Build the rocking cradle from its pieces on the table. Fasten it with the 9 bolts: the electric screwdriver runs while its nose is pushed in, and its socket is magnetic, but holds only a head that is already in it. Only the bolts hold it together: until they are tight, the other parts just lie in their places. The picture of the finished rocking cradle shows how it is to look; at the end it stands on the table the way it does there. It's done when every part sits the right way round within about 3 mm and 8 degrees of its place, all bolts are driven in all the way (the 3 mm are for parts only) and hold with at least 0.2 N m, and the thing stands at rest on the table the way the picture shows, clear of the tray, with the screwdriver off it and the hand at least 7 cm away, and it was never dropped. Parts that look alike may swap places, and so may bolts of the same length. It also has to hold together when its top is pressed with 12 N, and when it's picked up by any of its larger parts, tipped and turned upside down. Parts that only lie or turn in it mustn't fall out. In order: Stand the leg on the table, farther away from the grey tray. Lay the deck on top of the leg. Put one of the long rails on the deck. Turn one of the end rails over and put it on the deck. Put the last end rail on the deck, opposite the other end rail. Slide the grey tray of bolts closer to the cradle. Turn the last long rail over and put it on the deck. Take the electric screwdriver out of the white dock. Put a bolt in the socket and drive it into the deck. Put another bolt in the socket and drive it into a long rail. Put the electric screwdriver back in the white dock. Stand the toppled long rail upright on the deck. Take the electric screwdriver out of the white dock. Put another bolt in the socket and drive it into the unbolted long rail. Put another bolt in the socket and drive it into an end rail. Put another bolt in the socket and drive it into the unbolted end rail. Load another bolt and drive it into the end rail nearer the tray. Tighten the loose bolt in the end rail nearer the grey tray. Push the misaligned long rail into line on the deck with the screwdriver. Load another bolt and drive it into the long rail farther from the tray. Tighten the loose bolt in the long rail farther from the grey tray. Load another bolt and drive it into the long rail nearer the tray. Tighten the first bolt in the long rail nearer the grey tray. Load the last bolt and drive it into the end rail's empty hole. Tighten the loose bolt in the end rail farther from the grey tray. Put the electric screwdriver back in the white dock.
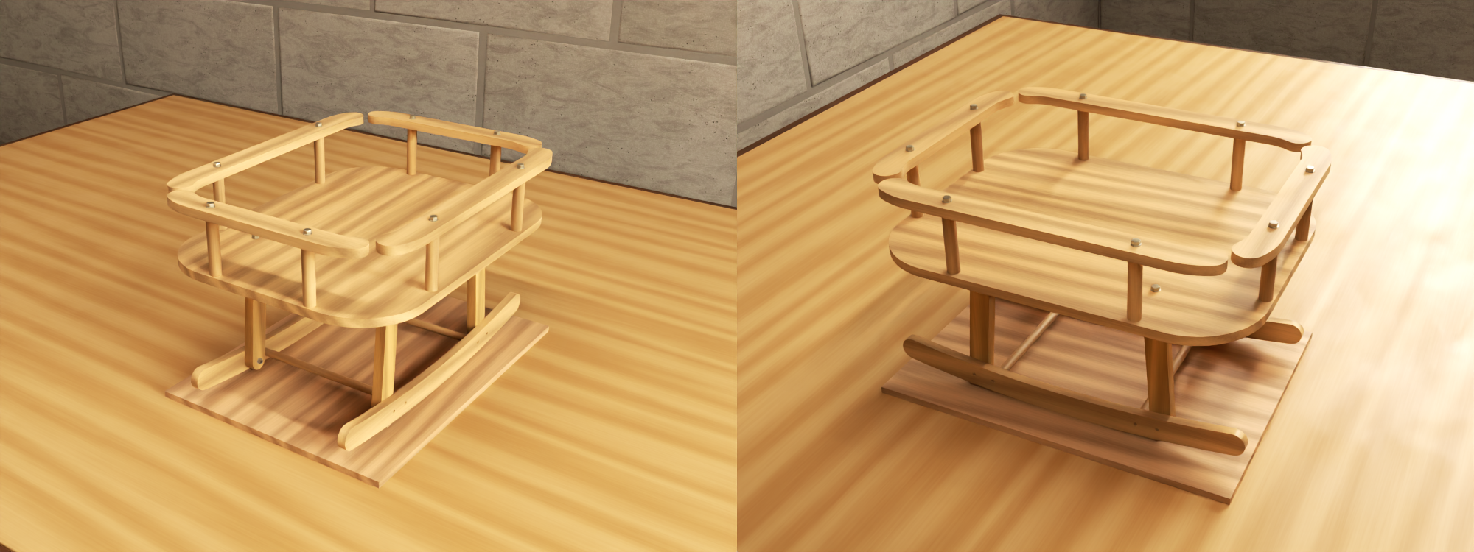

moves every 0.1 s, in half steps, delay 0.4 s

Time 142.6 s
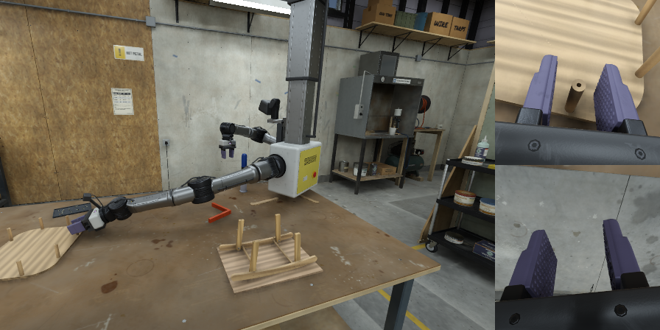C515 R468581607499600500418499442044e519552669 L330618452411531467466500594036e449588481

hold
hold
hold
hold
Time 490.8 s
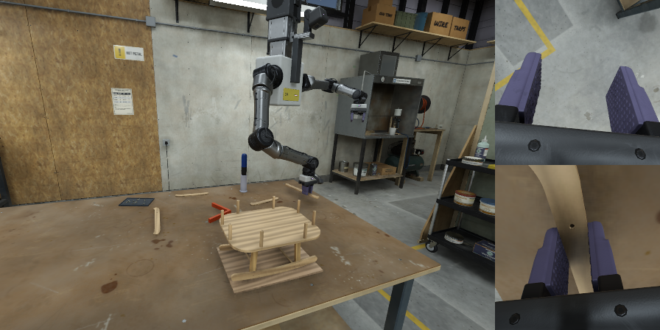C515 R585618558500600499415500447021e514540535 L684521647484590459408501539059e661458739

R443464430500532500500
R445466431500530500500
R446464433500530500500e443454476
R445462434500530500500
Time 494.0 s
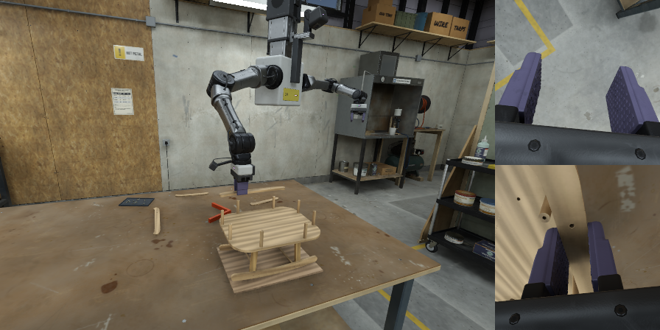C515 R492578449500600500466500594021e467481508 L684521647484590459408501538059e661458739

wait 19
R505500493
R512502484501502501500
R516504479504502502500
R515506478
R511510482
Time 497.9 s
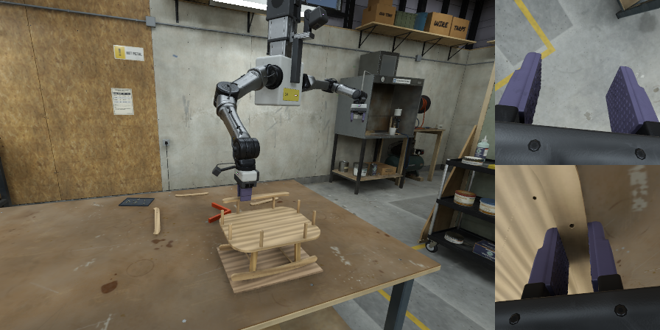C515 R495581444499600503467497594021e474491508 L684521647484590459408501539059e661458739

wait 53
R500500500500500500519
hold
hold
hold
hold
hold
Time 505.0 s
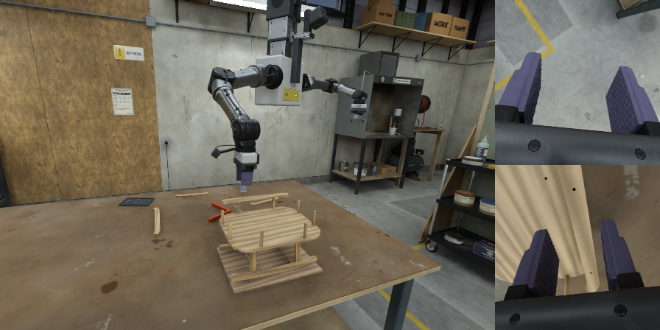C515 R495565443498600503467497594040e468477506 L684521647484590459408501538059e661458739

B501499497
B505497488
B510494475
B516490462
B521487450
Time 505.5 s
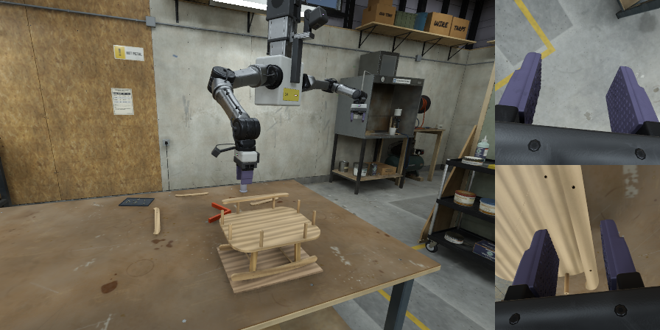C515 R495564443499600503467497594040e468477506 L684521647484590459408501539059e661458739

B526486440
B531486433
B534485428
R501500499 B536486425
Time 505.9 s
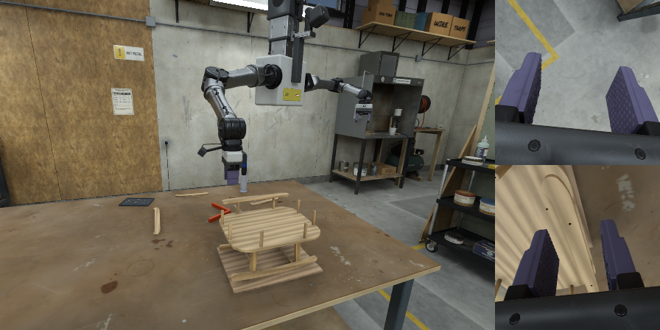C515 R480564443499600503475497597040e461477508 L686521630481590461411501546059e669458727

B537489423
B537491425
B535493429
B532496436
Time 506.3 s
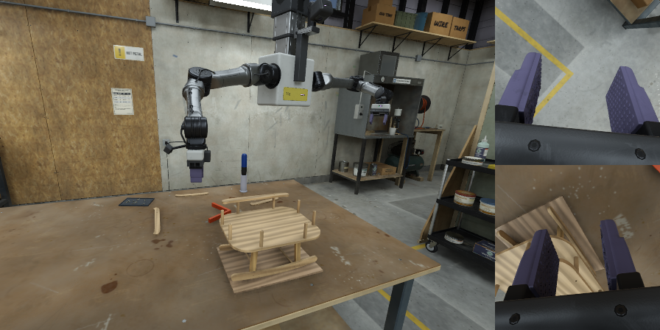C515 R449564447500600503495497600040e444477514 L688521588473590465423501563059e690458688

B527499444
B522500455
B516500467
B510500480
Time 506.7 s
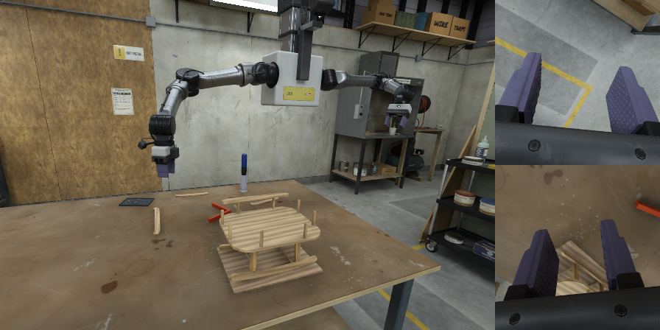C515 R419564459500600503517497598040e429477525 L684521544466590472439501579059e708458640

B504500491
B504500491
B508501482
B515502468
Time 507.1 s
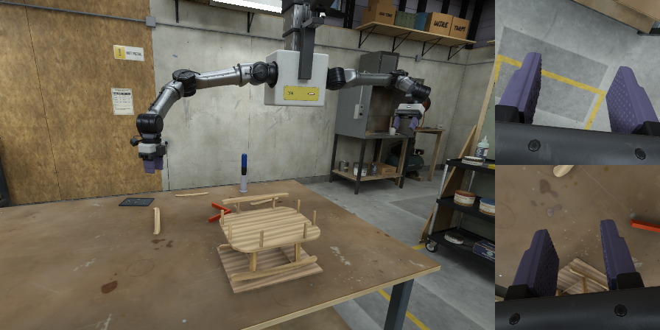C515 R407564468501600503528497596040e423477535 L680521522463590476448501586059e715458609

B521502456
B526503445
B529505436
B532507430
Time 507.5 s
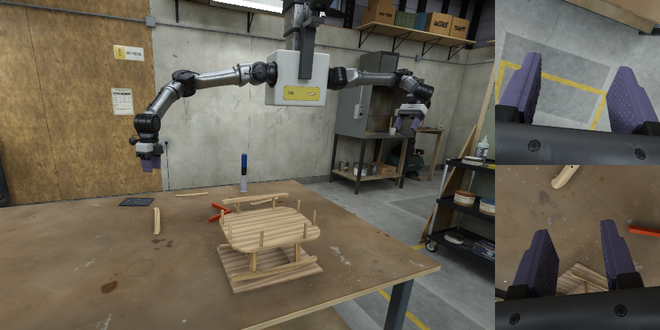C515 R402564474501600503533497594040e421477538 L677521513462590478452501588059e717458601

B534510426
B535512423
B534513423
B532515426
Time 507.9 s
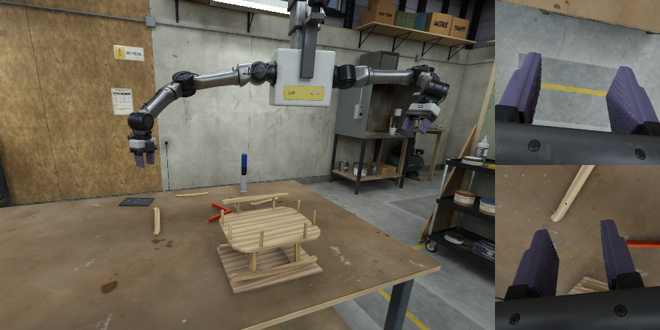C515 R388564492501600503549497587040e418477552 L666521484459590485468501595059e720458567

B529516431
B525515438
B521514446
B516512457
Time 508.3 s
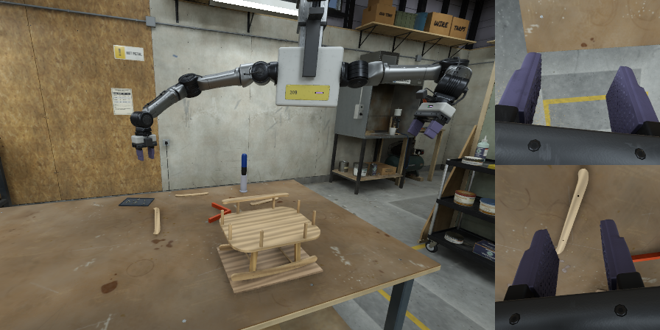C515 R378564521502600502568497574040e421477571 L647521449456590495491501600059e718458518

B511509469
B506505481
hold
hold
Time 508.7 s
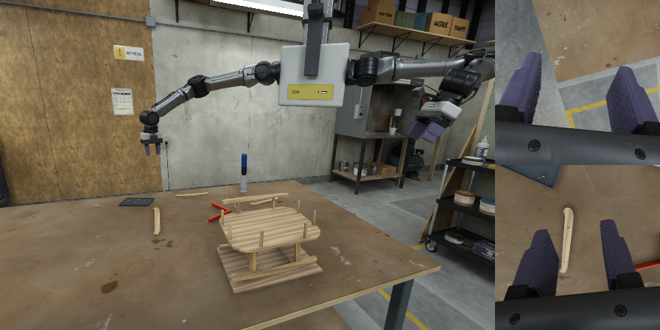C515 R377564542502600502579497562040e429477588 L631521428456590502507501600059e711458479

hold
hold
hold
hold
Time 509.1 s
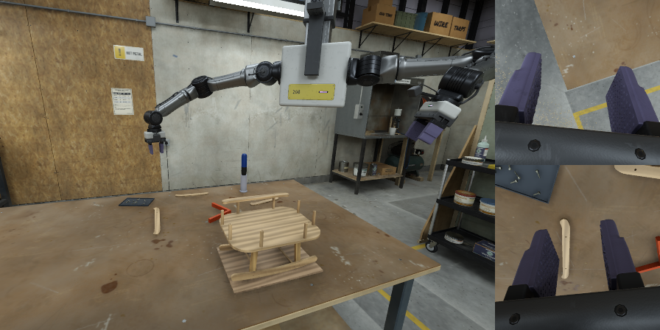C515 R378564552502600502582497557040e433477593 L624521421456590505514501599059e707458467

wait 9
R503496500500496500505
R508490503500484500500
R518494505500468500500
R534518510497452500500
R548546513497442500500
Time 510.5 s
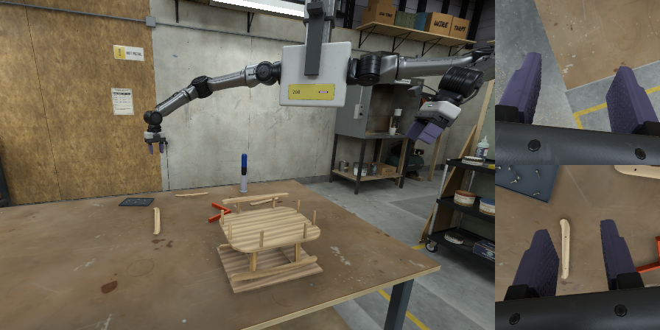C515 R378564551502600502582497557040e433477593 L624521422456590505513501599059e707458467

R552564515499442501500
R552574512497446500500
R551582511499450499500
R549584512500454500500
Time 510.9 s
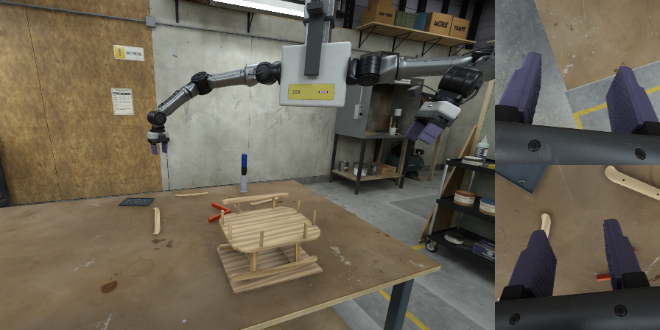C515 R384566553502600502563498577045e432472595 L624521422456590505513501599059e707458467

R543584512499456501500
R538584511499458501500
R536588510499460501500
R535588509499460501500
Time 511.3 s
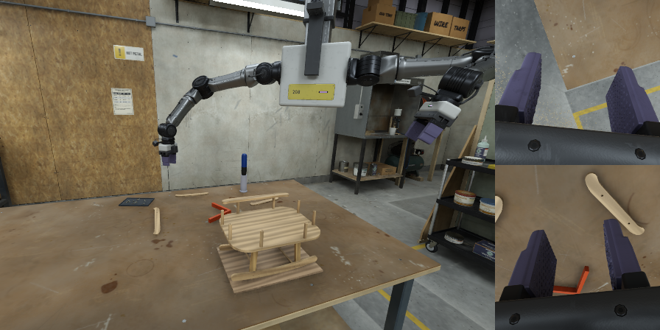C515 R394583555501600501528498596045e434477596 L624521422456590505513501599059e707458467

R531588510500460500500
R522578509500466500500
R515560505499474501500
R510538502500484503500
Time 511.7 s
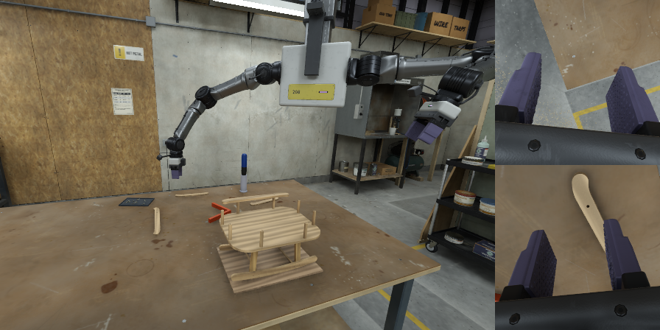C515 R402599558500600501501499600045e438491596 L624521422456590505513501599059e707458467

R503518500
R500504500500498500500
hold
hold
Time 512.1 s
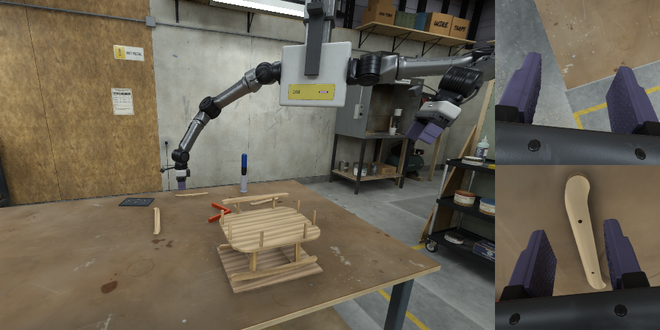C515 R407615559500600500476500597045e443505594 L624521422456590505513501599059e707458467

hold
hold
hold
hold
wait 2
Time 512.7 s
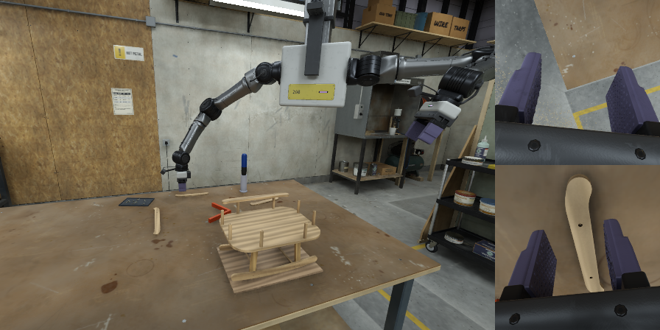C515 R408618559500600500472500596045e444507593 L624521422456590505513501599059e707458467

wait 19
R508512503
R520526506
R528536510
R528538510
R520532506
R511524503
R504512502
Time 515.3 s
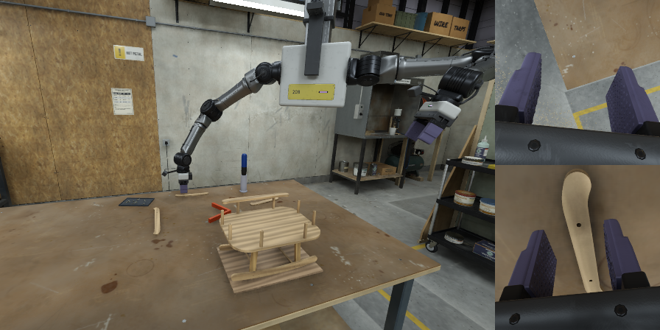C515 R409620560500600500472500596045e445509593 L624521422456590505513501599059e707458467

hold
hold
R500500500500500500472
hold
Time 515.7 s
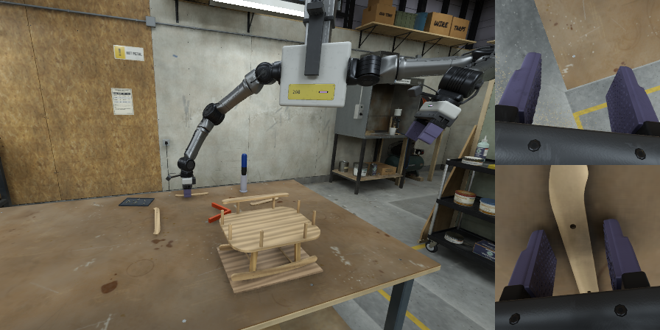C515 R414628561500600500472500596045e449514592 L624521422456590505513501599059e707458467

hold
hold
hold
hold
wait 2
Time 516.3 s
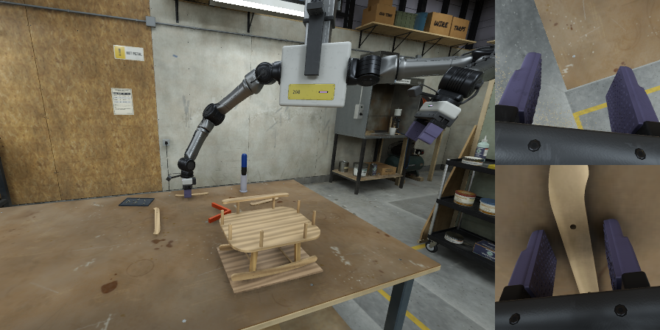C515 R414628561500600500472500596042e449514592 L624521422456590505513501599059e707458467

hold
R499500501500500500495
hold
R500500500
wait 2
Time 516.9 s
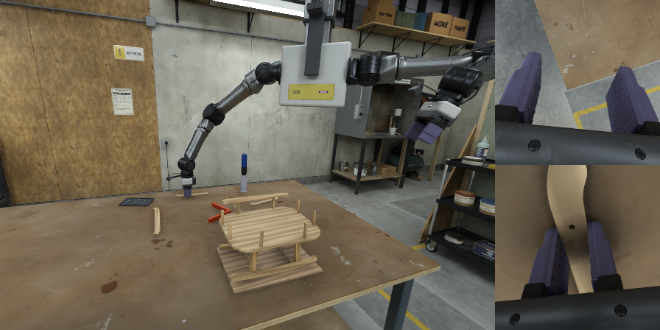C515 R414628561500600500472500596021e449514592 L624521422456590505513501599059e707458467

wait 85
R500492500 L496492501503498503485
R501474499 L486474505508496512500
R506452495499504496500 L464460514516492520500
R515432484496512487500 L435454524526488531500e493504490
R527424473492520480500 L412460532531488537500
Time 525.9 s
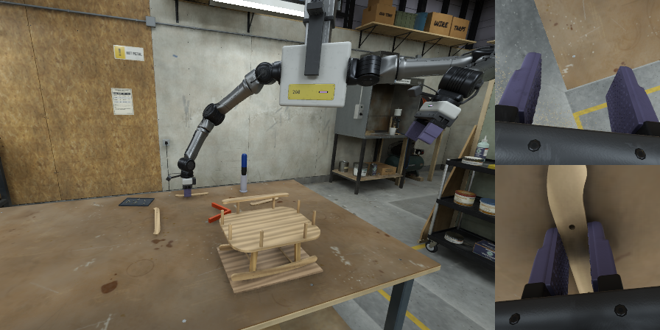C515 R414628561500600500472500596021e449514592 L624521422456590505513501599059e707458467

R544426462493524474500 L402474536532488538500
R557430453493526471500 L399484538533490535500
R565436446493526471500 L401492537533490532500
R563436447496524472500 L399498535531492531500
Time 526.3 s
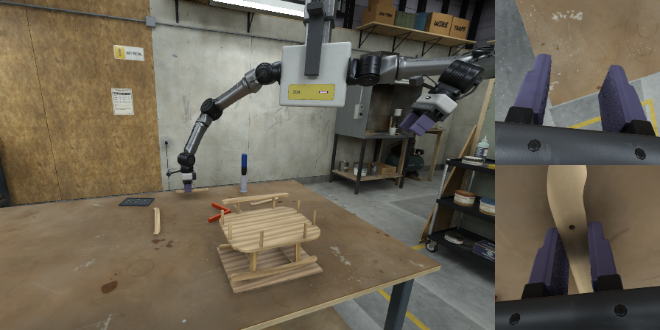C515 R416618560503600499476502597021e444506596 L616513424444582512508491599044e706458466

R564434449496522472500 L401504537531494531500
R567434449497522473500 L405506539531496528500e452554454
R572438448497520473500 L406504540531496528500e455578463
R573440444498520472500 L406502540531498528500e452592471
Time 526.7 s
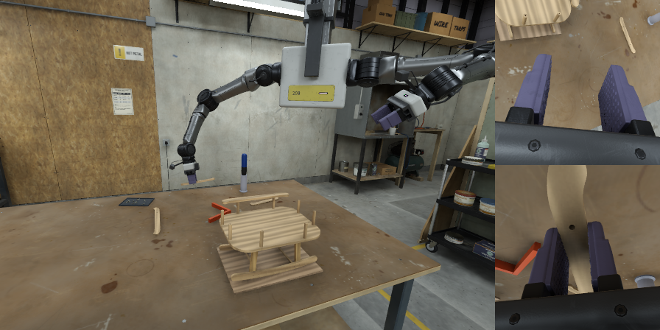C515 R427603551521597491496510599021e439494599 L595509432424560523505469595044e700458457

R573440444500520473500e498480491 L404506540531498528500e443606476
R573444446500520473500 L402516541533500527500e437628485
R569440448501518475500 L408510539532500525500e434628496
R567440443503516473500 L421502529526500522500e439610507
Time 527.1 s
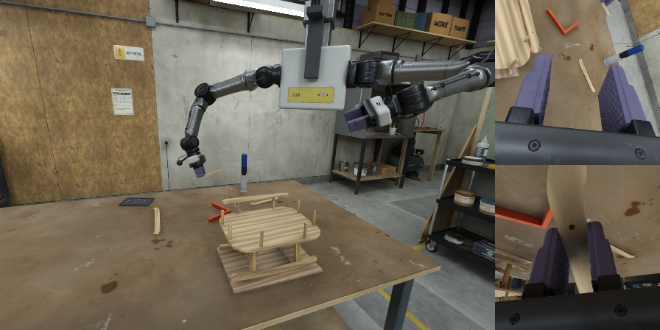C515 R441590540537592485513511598021e436486599 L575510440413537532510450586044e689467447

R569444439503516473500 L440498520518502516500e449586512
R571448438503516473500 L463498513512502510500
R571446438503516473500 L484500506
R571444438503516473500
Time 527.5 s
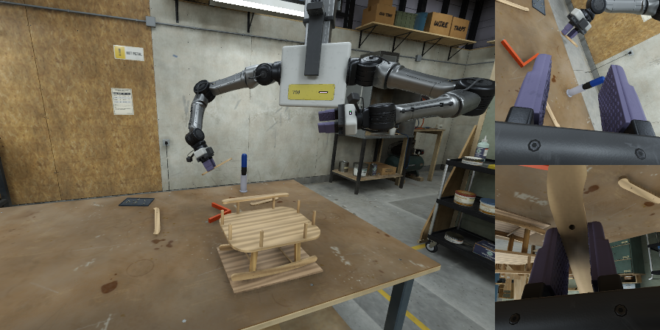C515 R456577528551583479529506595021e435483597 L555511448408512538521434572044e676491444

R569444442505514473500
R569444445505512473500
R569446445505512473500
R569448445507512472500
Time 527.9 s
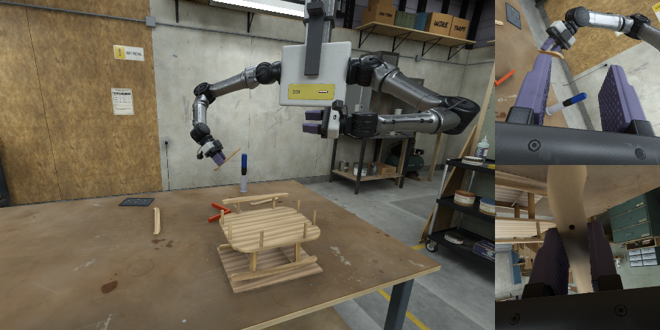C515 R471565515563573474541497591021e436487595 L546511452408500539528429565044e669503445

R569452442507512472500
R570452443507512472500
R572450445507510472500
R572448448508510471500e515544454
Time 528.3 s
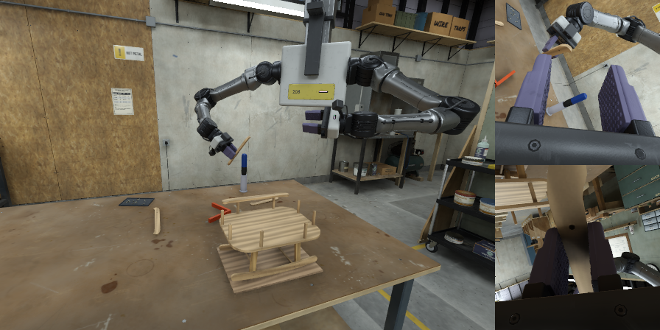C515 R486553503574560469548485586021e437495591 L546511452408500539528429565044e669503445

R572450448508510471500
R572452448508508471500
R573450444508506471500
R573450441510506469500
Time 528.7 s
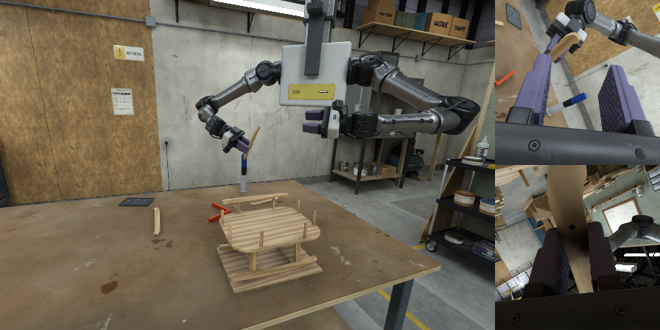C515 R502543491582546466551470581021e441506583 L546511452408500539528429565044e669503445

R575450442511506468500
R576454447511506468500
R574460448511504468500e541540435
R566466456511504468500
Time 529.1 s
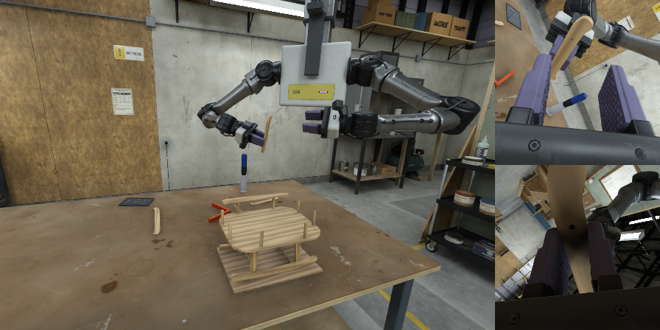C515 R517532479588529463547454575021e445516571 L546511452408500539528429565044e669503445

R549478468508502473500
R530490483506500483500
R512496492503500492500
hold
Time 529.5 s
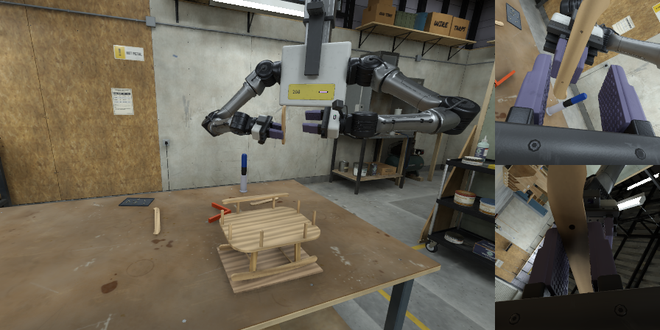C515 R534522467592511462536437569021e454526557 L546511452408500539528429565044e669503445

R500500500
hold
hold
hold
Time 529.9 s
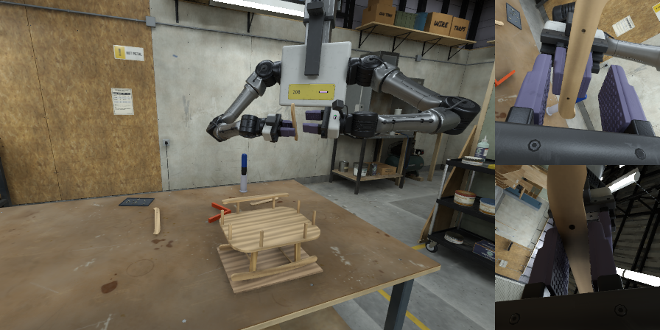C515 R541519462592500461527429565021e460531551 L546511451408500539528429565044e669503445

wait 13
L493498501
L480494505500500503500e482518501
L473494506e474526502
L473496506
L479496506e479514498
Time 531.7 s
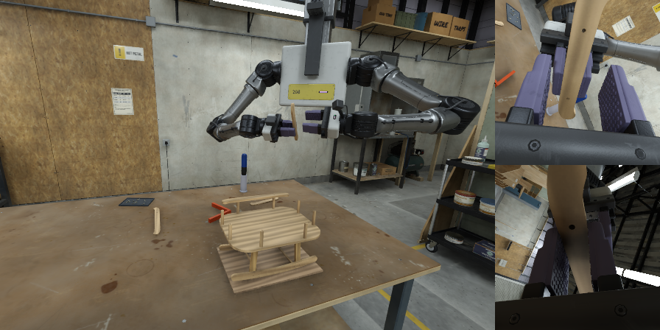C515 R541519462592500461527430565021e461532551 L546511452408500539528429565044e669503445

L481498506
L483500508
L481500506
L486500505500502500500
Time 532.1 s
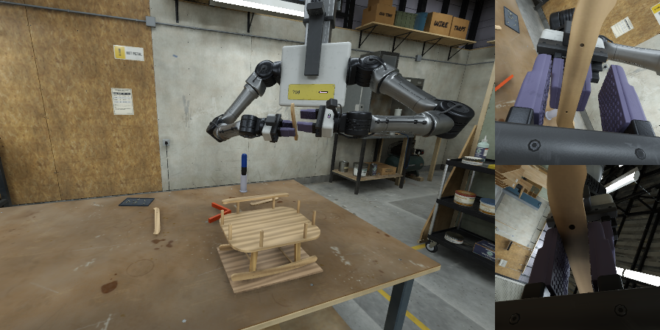C515 R541519462592500461527429565021e460532551 L541510453408499539529430565044e664507445

hold
hold
L501500499500500500472
hold
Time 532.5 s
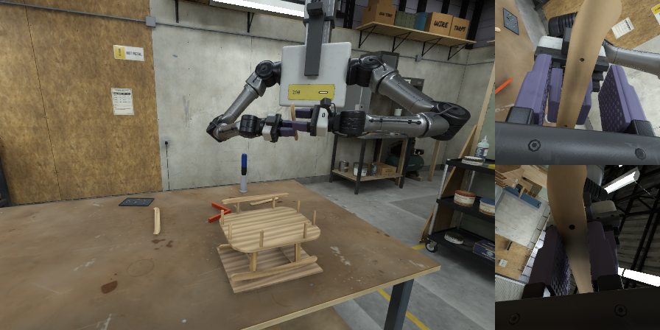C515 R541519462592500461527430565021e460532551 L537510454408499539528430565044e660508444

hold
hold
hold
hold
hold
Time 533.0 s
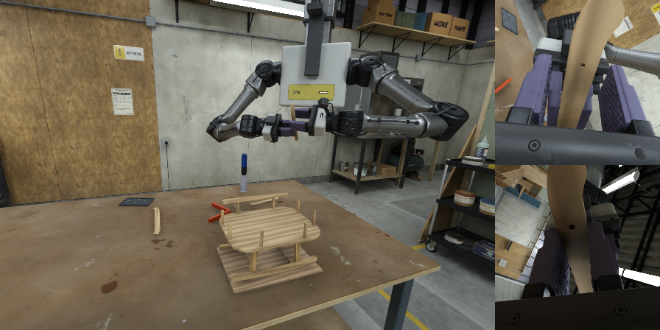C515 R541519462592500461527430565021e460532551 L536510454408499540529430565044e659508444

hold
hold
L500500500500500500495
hold
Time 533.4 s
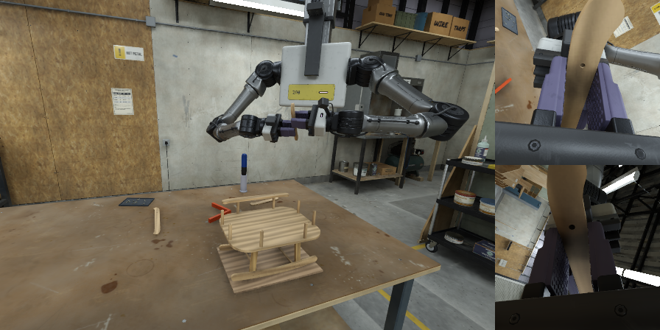C515 R541519462592500461527430565021e460532551 L536510454408499540529430565021e660508444

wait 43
R500500500500500500521
hold
hold
hold
hold
hold
hold
R490500504
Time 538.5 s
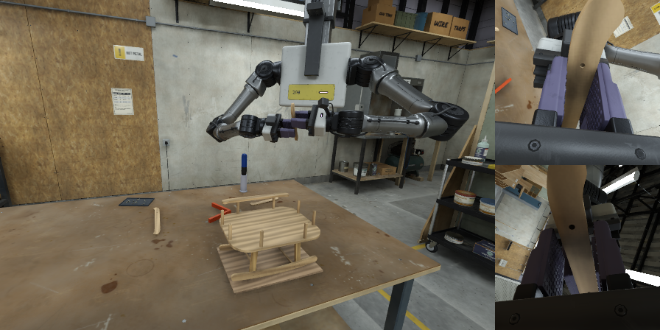C515 R541519462592500461527429565034e460532551 L536510454408499540529430565021e660508444

R478500509
R464500514
R453500516
R457502515 L514500495499500501500e514506512
R468504513 L530500486493500501500e527510521
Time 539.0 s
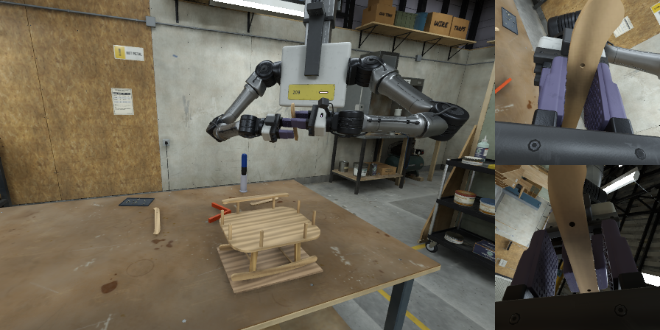C515 R540519463592500461527430565042e460532552 L536510454408499540529430565021e660508444

R486502508 L539506483474500502500
L533512483450500505500
L528516483436504507500
L523518487433506504500
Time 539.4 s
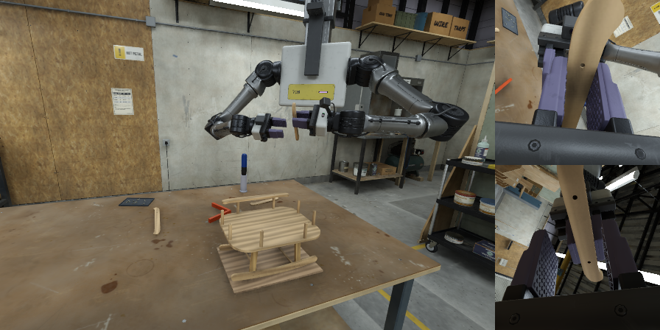C515 R531519466592500461528430565042e457530558 L537510454408499540530430565021e661509445

L519522488433508504500
L515524486432512506500
L513526485435514506500
L512526486435516506500
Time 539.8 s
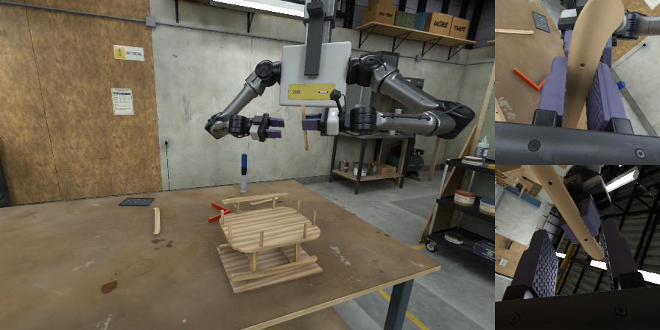C515 R530519467592500461527430565042e457529560 L545513450409511540533461586021e667507447

L512528489436520504500
L510530488436522504500
L510530488436524504500e498488491
L510530488438526503500
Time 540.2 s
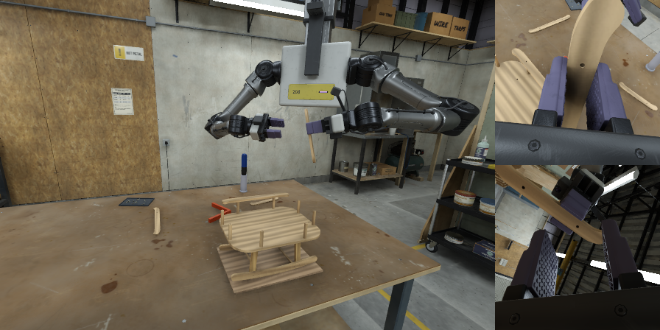C515 R530519467592500461527430565042e457529560 L548518447412527538542508591021e669504446

L509532486439528502500
L505532487440530503500
L505534490440534503500
L505534490442536502500
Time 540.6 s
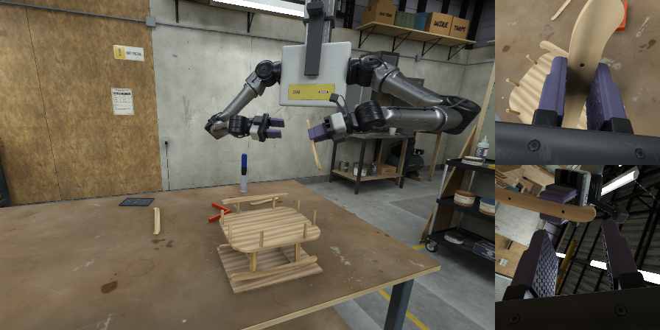C515 R530520467592500461527429565042e457529560 L551524444417542537555549568021e669503445

L506534489443536500500
L507532490445538499500
L507532490448542499500
L506534492448544499500
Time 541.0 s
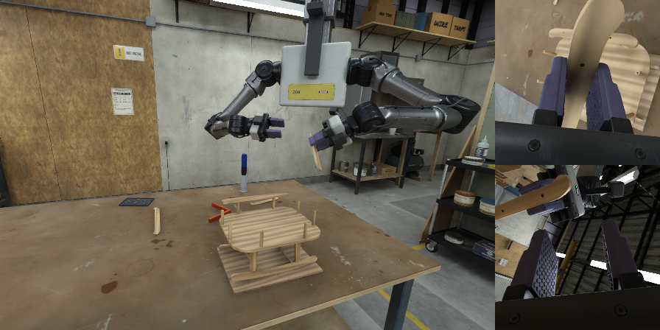C515 R530519467592500461527430565042e457529560 L552531442423554534564570531021e667502444

L503534492449546498500e482490487
L503532492451548497500
L503530489453550497500
L503532489456550497500
